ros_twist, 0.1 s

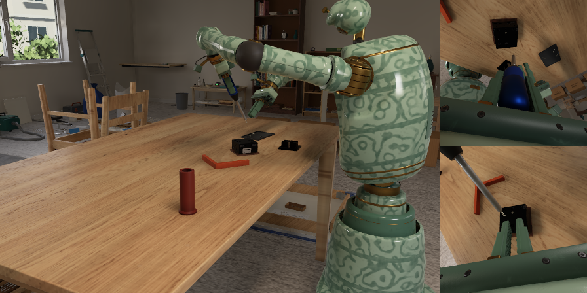R 515 15 147, 30 65 -70, 79 -58 -21, 10. L 555 137 263, -20 -46 -87, 53 -80 29, 34. Base. Camera -71 1533 427, 42 -87 -25, -90 -43 0

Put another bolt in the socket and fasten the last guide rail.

right_twist: {linear: {x: 0.044, y: -0.094, z: -0.034}, angular: {x: 0.12, y: 1.17, z: -1.24}}
right_gripper: {position: 0.010}
left_twist: {linear: {x: -0.040, y: -0.074, z: -0.019}, angular: {x: 0.47, y: -0.19, z: 0.00}}
left_gripper: {position: 0.000}
cmd_vel: {linear: {x: 0.000, y: 0.000}, angular: {z: 0.00}}
